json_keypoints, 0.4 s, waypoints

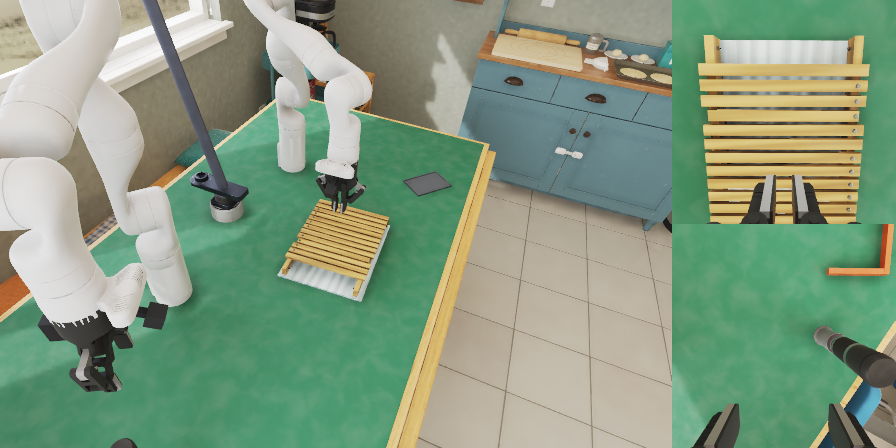R 283 -630 311, 3 0 -100, 50 -86 2, 62. L 384 -14 194, 0 -1 -100, -100 -8 0, 11. Camera 677 -801 889, -26 69 -67, 92 40 5
{"right": {"points": [278.8, -630.0, 430.9, 261.9, -594.5, 310.3, 303.2, -665.4, 311.6]}, "left": {"points": [384.0, -13.8, 313.5, 368.2, -15.6, 193.6, 399.4, -13.1, 193.5]}}

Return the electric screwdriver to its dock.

{"right": {"points": [274.7, -623.7, 430.4, 257.3, -587.7, 310.1, 298.6, -658.6, 310.9]}, "left": {"points": [383.8, -13.7, 313.6, 368.0, -15.6, 193.6, 399.3, -13.1, 193.6]}}
